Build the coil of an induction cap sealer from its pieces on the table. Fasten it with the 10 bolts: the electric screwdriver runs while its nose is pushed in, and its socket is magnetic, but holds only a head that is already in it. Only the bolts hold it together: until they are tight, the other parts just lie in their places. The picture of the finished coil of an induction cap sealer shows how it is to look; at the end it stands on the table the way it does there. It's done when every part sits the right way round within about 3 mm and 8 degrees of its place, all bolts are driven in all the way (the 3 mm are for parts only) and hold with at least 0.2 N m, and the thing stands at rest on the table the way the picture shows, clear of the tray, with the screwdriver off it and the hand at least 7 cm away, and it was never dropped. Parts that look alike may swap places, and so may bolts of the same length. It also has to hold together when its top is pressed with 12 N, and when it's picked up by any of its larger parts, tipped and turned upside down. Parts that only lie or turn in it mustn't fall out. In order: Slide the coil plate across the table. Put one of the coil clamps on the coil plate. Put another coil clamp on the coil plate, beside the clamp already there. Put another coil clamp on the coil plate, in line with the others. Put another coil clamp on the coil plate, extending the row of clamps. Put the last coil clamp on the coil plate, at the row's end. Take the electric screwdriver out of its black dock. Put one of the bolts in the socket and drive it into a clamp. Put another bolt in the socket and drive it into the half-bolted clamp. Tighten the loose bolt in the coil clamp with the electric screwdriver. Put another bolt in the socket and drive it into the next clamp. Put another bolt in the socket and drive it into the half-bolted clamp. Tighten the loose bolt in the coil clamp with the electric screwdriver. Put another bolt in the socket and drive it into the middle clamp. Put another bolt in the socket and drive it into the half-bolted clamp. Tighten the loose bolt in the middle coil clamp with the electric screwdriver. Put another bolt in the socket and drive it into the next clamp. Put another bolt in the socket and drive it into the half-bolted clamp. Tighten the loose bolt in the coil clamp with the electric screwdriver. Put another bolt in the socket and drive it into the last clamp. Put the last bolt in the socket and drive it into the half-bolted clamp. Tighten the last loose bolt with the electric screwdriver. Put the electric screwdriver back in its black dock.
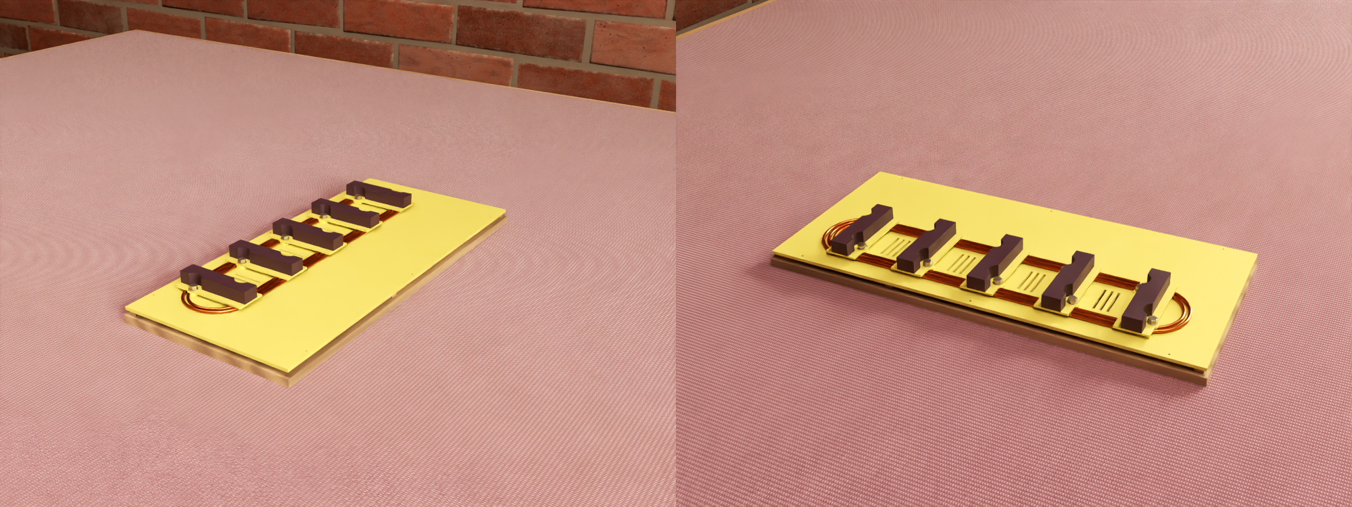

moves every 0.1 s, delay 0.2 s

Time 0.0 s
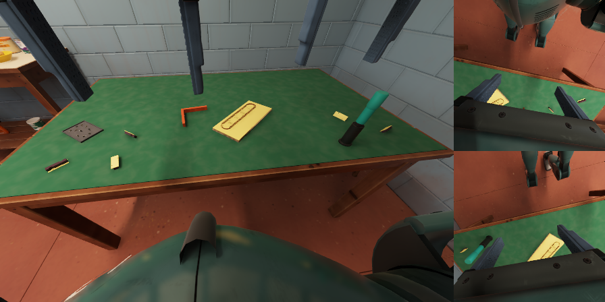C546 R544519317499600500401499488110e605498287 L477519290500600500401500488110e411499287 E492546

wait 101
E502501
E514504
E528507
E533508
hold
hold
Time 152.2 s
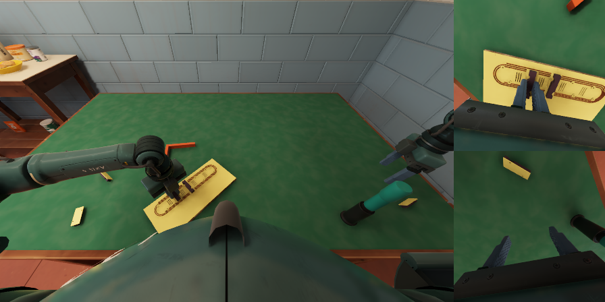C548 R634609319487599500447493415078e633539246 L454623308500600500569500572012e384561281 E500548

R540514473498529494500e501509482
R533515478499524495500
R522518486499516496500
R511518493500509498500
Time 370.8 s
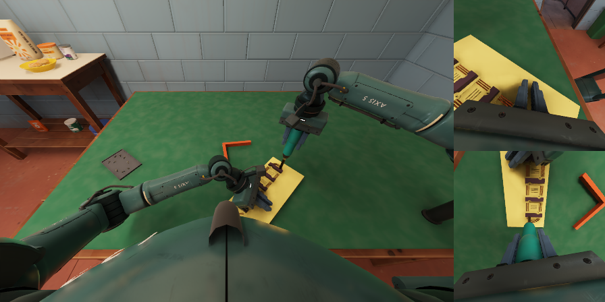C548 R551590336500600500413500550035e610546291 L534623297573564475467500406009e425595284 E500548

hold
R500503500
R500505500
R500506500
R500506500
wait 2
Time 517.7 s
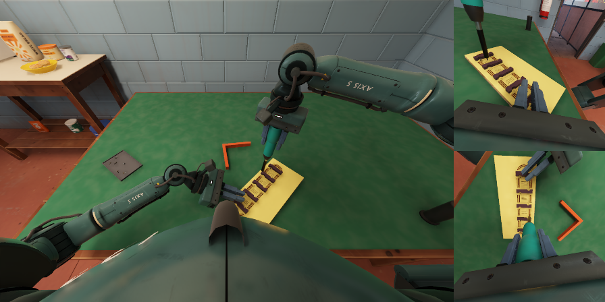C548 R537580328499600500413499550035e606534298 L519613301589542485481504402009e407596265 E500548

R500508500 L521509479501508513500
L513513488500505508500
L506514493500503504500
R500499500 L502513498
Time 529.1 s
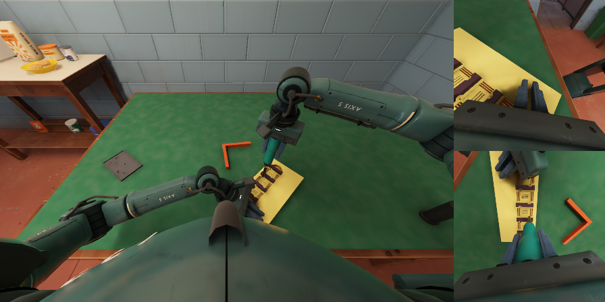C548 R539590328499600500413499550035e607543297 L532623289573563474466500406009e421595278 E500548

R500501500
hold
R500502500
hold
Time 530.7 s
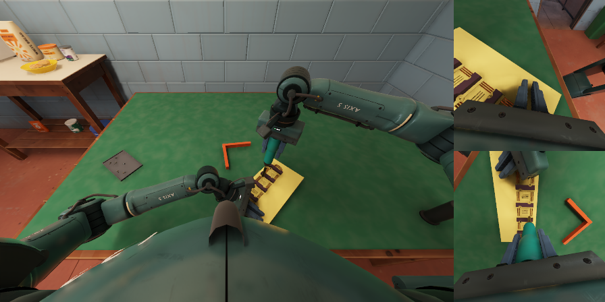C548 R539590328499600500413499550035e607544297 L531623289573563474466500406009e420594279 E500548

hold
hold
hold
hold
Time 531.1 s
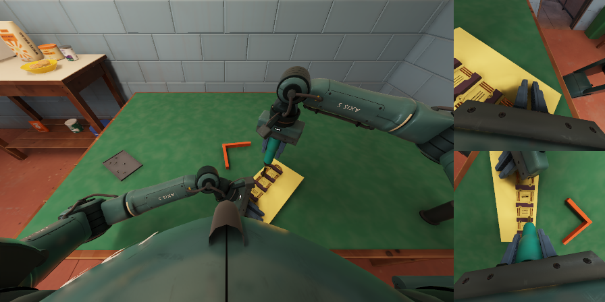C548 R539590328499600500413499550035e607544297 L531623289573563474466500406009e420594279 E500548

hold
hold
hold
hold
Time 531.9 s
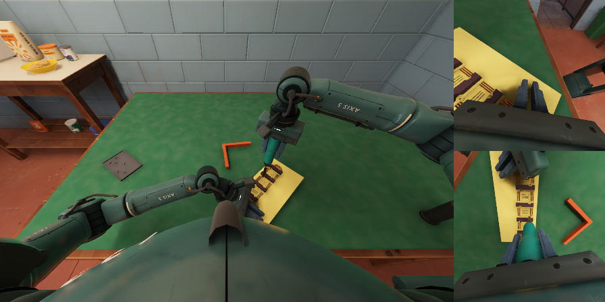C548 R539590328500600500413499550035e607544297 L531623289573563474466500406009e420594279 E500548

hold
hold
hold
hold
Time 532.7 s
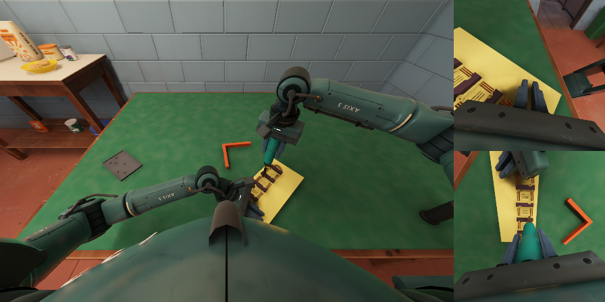C548 R539590328500600500413499550035e607544297 L531623289573563474466500406009e420594279 E500548

hold
hold
hold
hold
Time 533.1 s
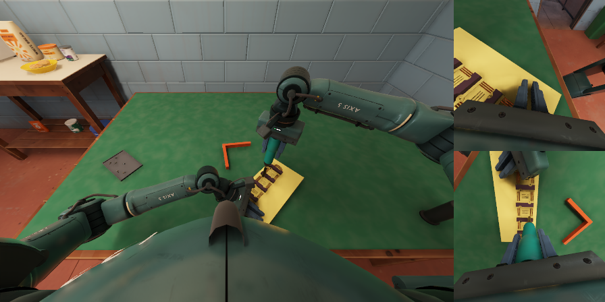C548 R539590328500600500413499550035e607544297 L531623289573563474466500406009e420594279 E500548

hold
hold
hold
hold
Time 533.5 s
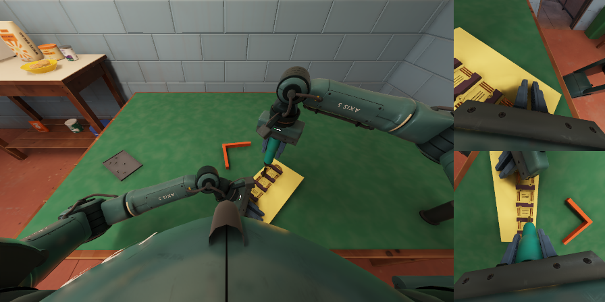C548 R539590328500600500413499550035e607544297 L531623289573563474466500406009e420594279 E500548

R500501500
R500499500
hold
R500499500
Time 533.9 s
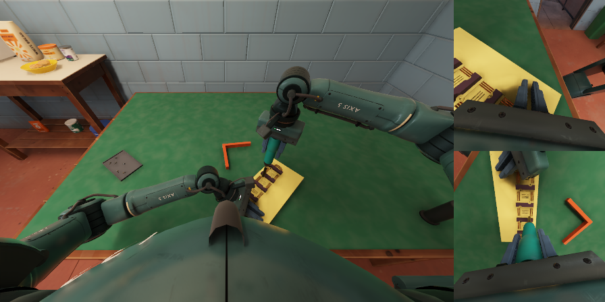C548 R539590328500600500413499550035e607544297 L531623289573563474466500406009e420594279 E500548

hold
hold
hold
hold
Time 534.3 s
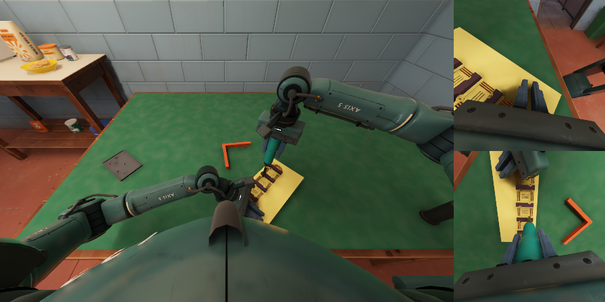C548 R539590328499600500413499550035e607544296 L531623289573563474466500406009e420594279 E500548

hold
hold
hold
Re499505500
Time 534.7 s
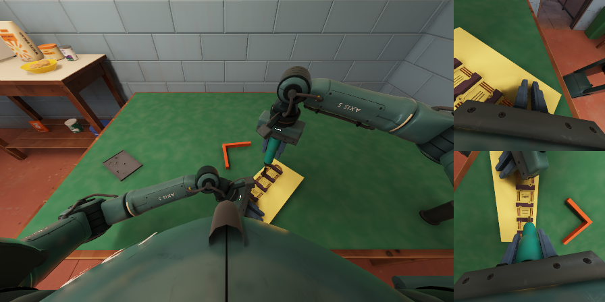C548 R539590328499600500413499550035e607544296 L531623289573563474466500406009e420594279 E500548

hold
hold
hold
hold
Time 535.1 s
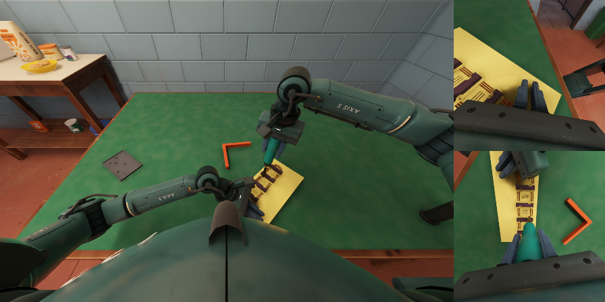C548 R539590328499600500413499550035e607546296 L531623289573563474466500406009e420594279 E500548

hold
hold
hold
hold
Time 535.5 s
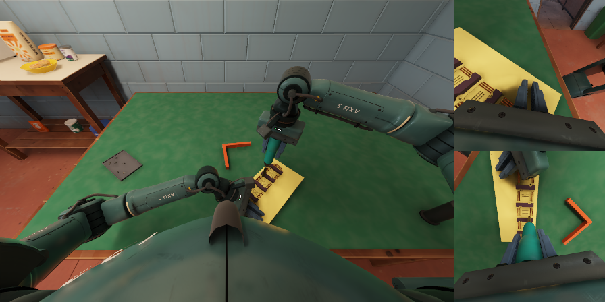C548 R539590328499600500413499550035e607546296 L531623289573563474466500406009e420594279 E500548

hold
hold
hold
hold
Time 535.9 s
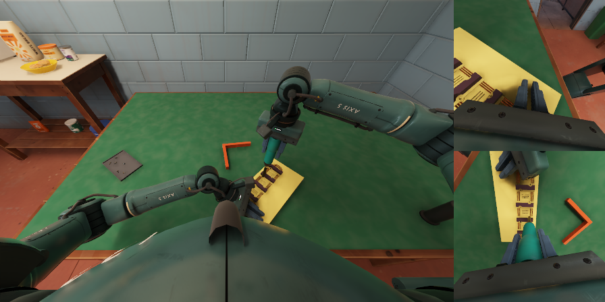C548 R539590328499600500413499550035e607546296 L531623289573563474466500406009e420594279 E500548

hold
hold
hold
hold
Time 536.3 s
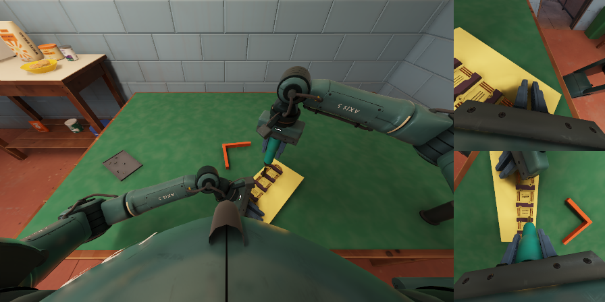C548 R539590328499600500413499550035e607546296 L531623289573563474466500406009e420594279 E500548

hold
hold
hold
hold
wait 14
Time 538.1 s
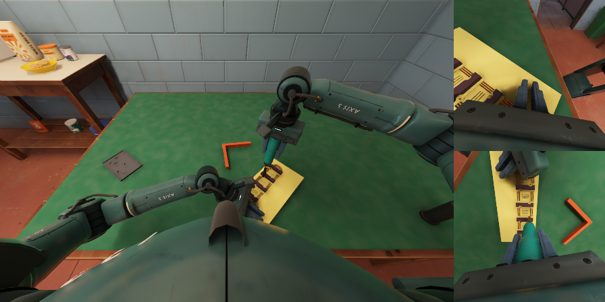C548 R539590328499600500413499550035e607546296 L531623289573563474466500406009e420594279 E500548

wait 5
R501499500
hold
R500500500
R500501500
R500502500
hold
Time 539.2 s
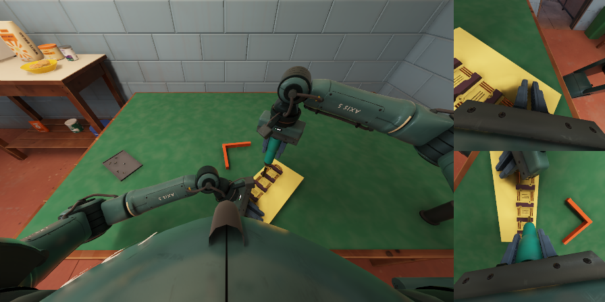C548 R539590328499600500413499550035e607546296 L531623289573563474466500406009e420594279 E500548

hold
hold
hold
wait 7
Re499507500
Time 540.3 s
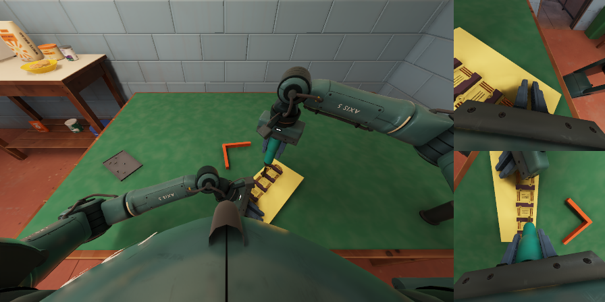C548 R539590328499600500413499550035e607546296 L531623289573563474466500406009e420594279 E500548

hold
hold
hold
hold
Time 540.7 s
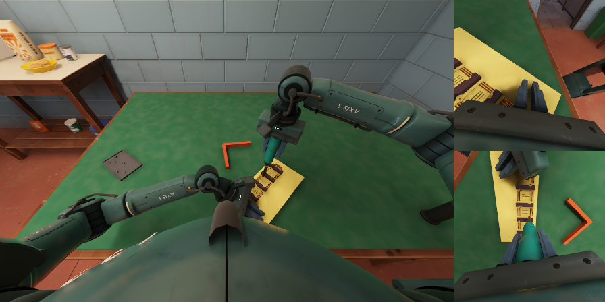C548 R534591329499600500413499549035e602549297 L527624289574563475467500406009e416596278 E500548

hold
hold
hold
hold
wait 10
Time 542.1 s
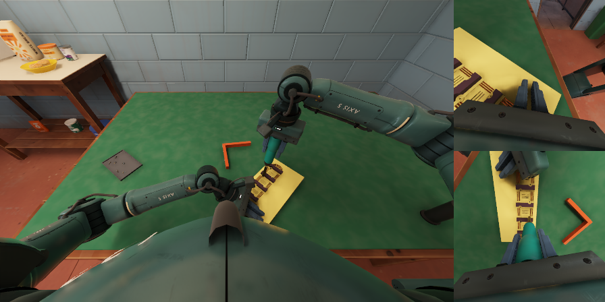C548 R534591329499600500413499549035e602549297 L526624289574563475467500406009e416596278 E500548

hold
hold
hold
hold
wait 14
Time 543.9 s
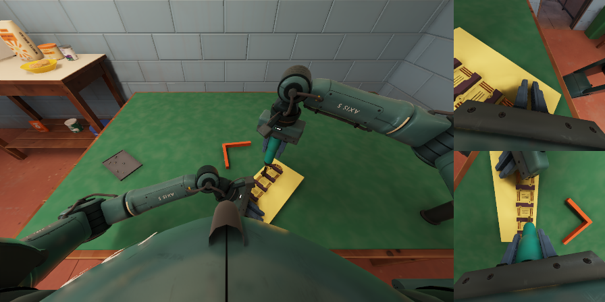C548 R534591329499600500413499549035e602549297 L526624289574563475467500406009e416596278 E500548

hold
R500504500
R500506500
R500506500
hold
R500505500
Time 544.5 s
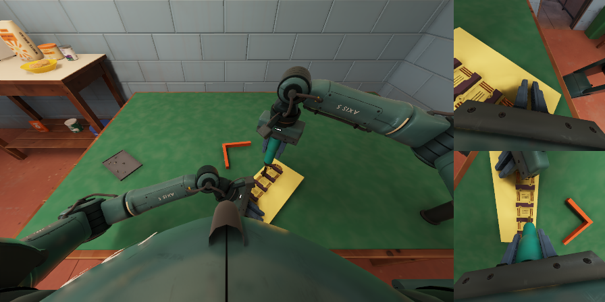C548 R534592329499600500413499549035e602549297 L526624289574563475467500406009e416596278 E500548

R500506500
hold
hold
R501506500
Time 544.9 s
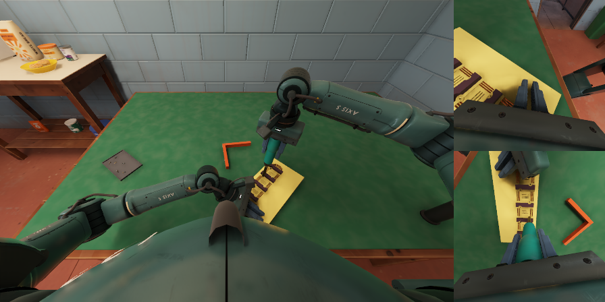C548 R534592329499600500413499549035e602549297 L526624289574563475467500406009e416596278 E500548

hold
hold
hold
R500506500
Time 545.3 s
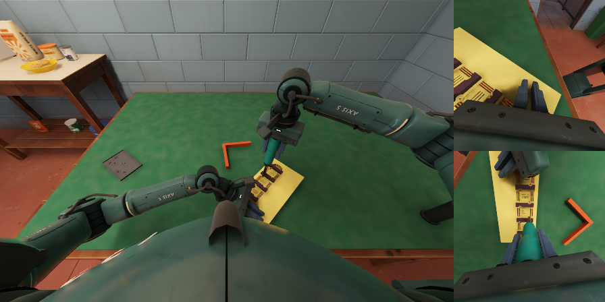C548 R534592329499600501413499549035e602549297 L527624289574563475467500406009e416596278 E500548

hold
hold
hold
hold
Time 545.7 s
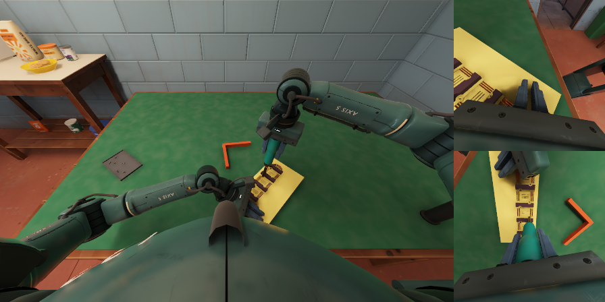C548 R534593329499600501413499549035e602549297 L526624289574563475467500406009e416596278 E500548

R500506500
hold
hold
R501506500
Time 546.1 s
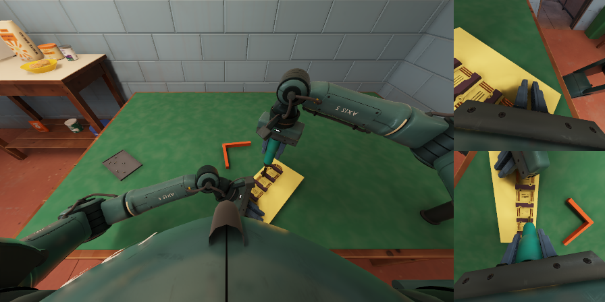C548 R534593329499600501413499549035e602549297 L526624289574563475467500406009e416596278 E500548

hold
hold
R500506500
hold
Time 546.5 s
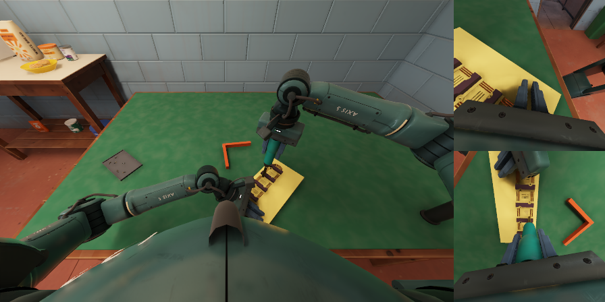C548 R534593329499600501413499549035e602549297 L527624289574563475467500406009e416596278 E500548

hold
hold
R501506501500501500500
hold
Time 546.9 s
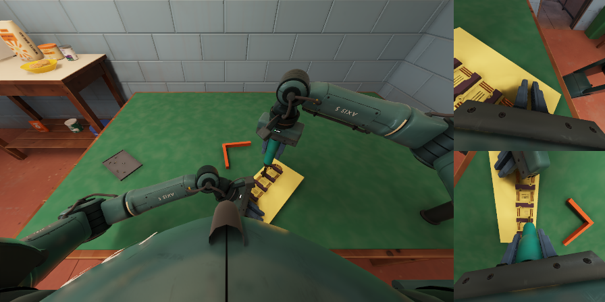C548 R534593329499600501412499548035e602549297 L526624289574563475467500406009e416596278 E500548

hold
hold
L500504500
Re499511498
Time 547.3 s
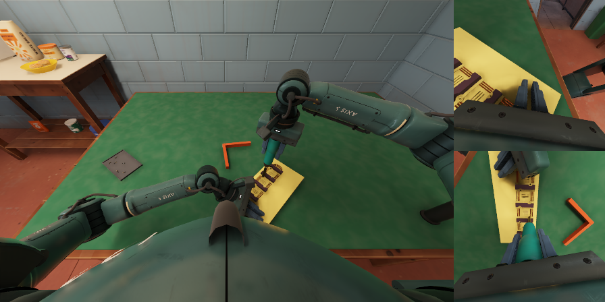C548 R534593329499600500413499549035e602549297 L527624289574563475467500406009e416596278 E500548

R501505500 L499503500
R500499500
R501493500 L499504500
R505489499
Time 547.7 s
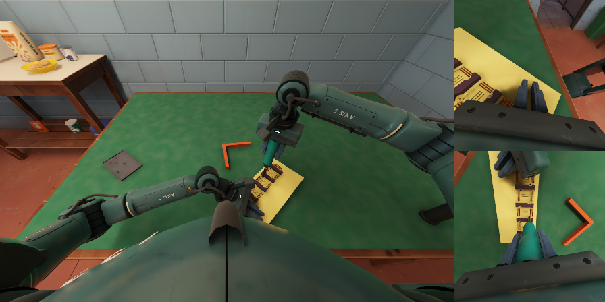C548 R539592328499600501414499550035e606550296 L531623289573563474466500406009e420594279 E500548

R511487497e509487496
R517492495e514484492 L500503499
R518498495
R515500497500500499500 L500503500
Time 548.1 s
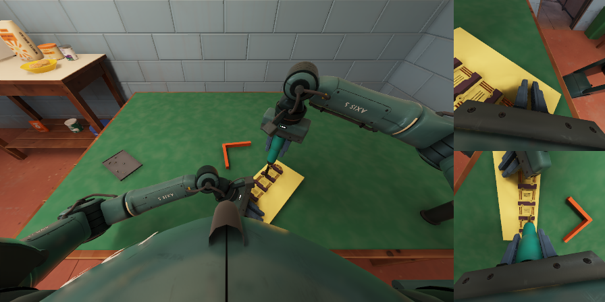C548 R537589328499600501413499549035e603549296 L526624289574563475467500406009e415596278 E500548

R510500497
hold
hold
hold
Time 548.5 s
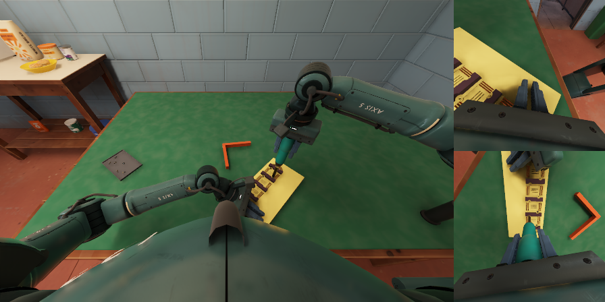C548 R542589326500600501413500549035e608547292 L526624289574563475467500406009e415596278 E500548

hold
hold
hold
hold
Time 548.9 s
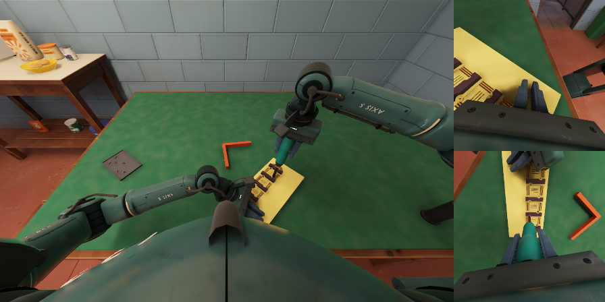C548 R542589326500600501413500549035e608547292 L526624289574563475467500406009e416596278 E500548

hold
hold
hold
hold
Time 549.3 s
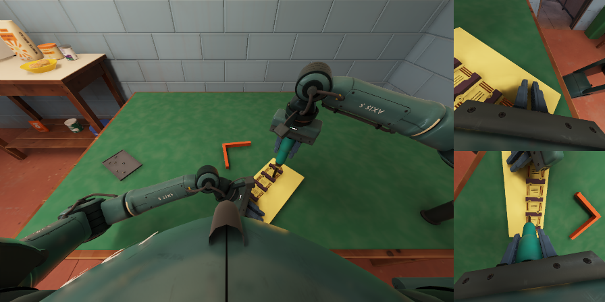C548 R542589326500600501413500549035e608547292 L526624289574563475467500406009e416596278 E500548

hold
hold
hold
hold
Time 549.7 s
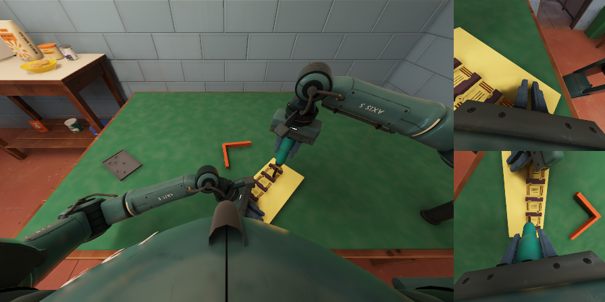C548 R542589326500600501413500549035e608547292 L526624289574563475467500406009e416596278 E500548

hold
hold
hold
hold
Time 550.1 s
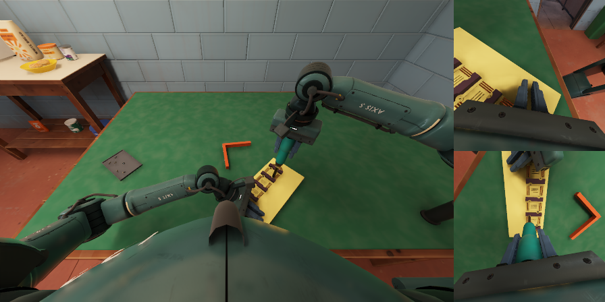C548 R542589326500600501413500549035e608547292 L526624289574563475467500406009e416596278 E500548

hold
hold
hold
hold
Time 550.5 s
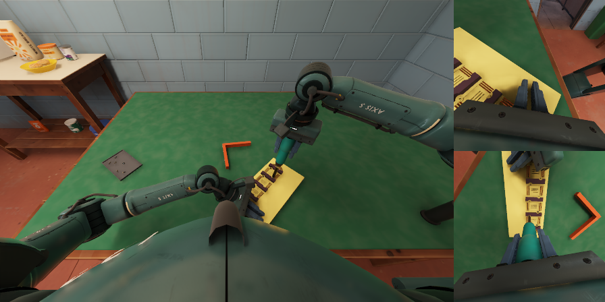C548 R542589326500600501413500549035e608547292 L526624289574563475467500406009e416596278 E500548

hold
hold
hold
hold
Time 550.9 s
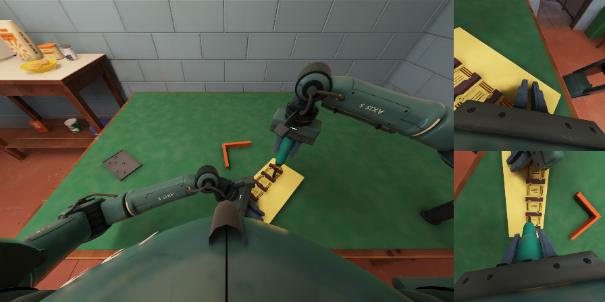C548 R542589326500600501413500549035e608547292 L526624289574563475467500406009e416596278 E500548

hold
hold
hold
hold
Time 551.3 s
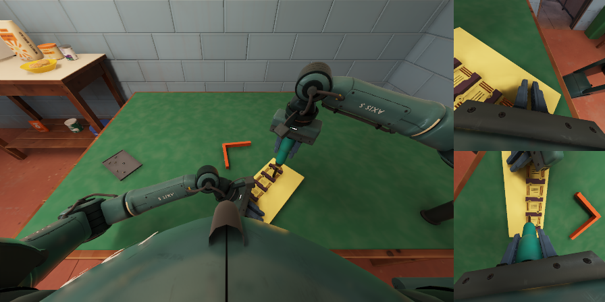C548 R542589326500600501413500549035e608547292 L526624289574563475467500406009e416596278 E500548

hold
hold
hold
hold
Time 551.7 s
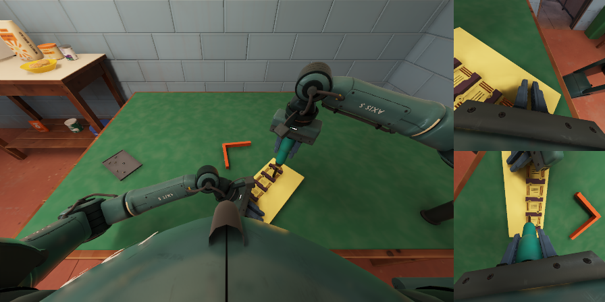C548 R542589326500600501413500549035e608547292 L526624289574563475467500406009e416596278 E500548

hold
hold
hold
hold
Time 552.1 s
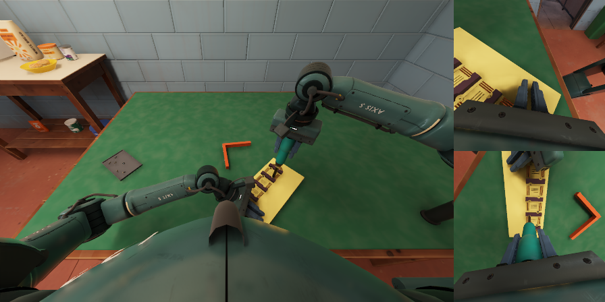C548 R542589326500600501413500549035e608547292 L526624289574563475467500406009e416596278 E500548

hold
hold
hold
hold
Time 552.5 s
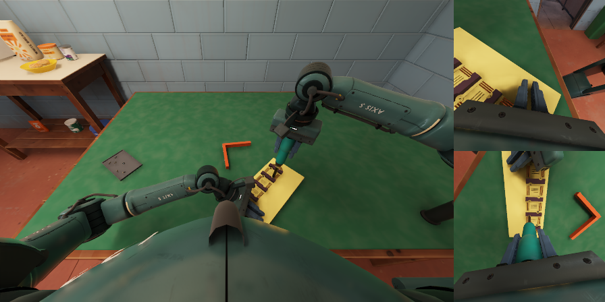C548 R542589326500600501413500549035e608547292 L526624289574563475467500406009e416596278 E500548

hold
hold
R500500500
R500501500
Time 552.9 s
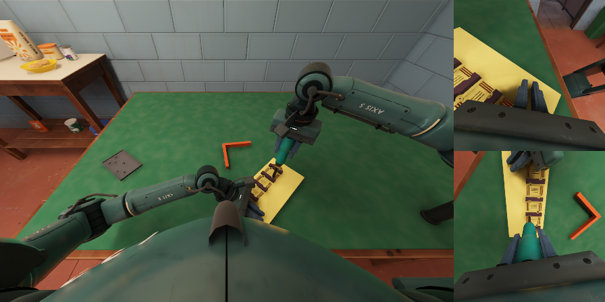C548 R542589326500600501413500549035e608547292 L526624289574563475467500406009e416596278 E500548

R500503500
R500504500
R500506500
R500507500
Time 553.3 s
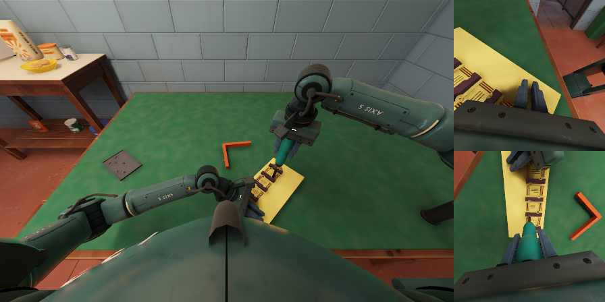C548 R542590326500600501413500549035e608547292 L526624289574563475467500406009e416596278 E500548

R501508500
R501509501
hold
R500504500500500500500 L499504500
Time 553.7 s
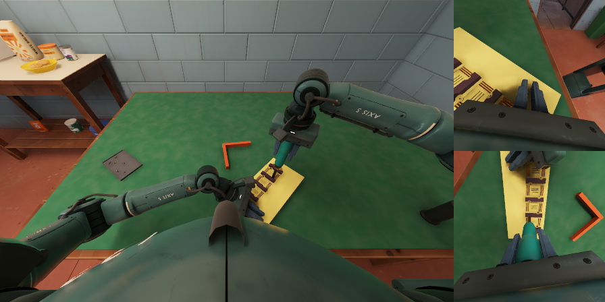C548 R542592326500600501413500549035e609548292 L527624289574563475467500406009e416596278 E500548

R500504500
R500505500
R500506500 L500503500
hold
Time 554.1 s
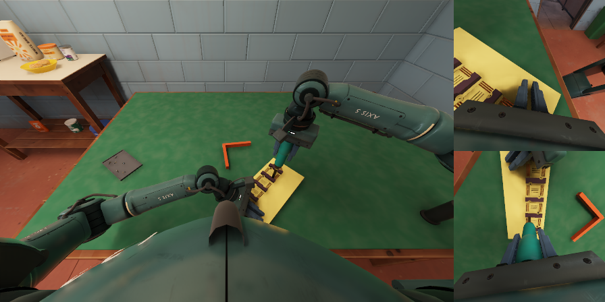C548 R542593326500600501413500549035e609548292 L526624289574563475467500406009e415596278 E500548

hold
R501505500
R501506500
hold
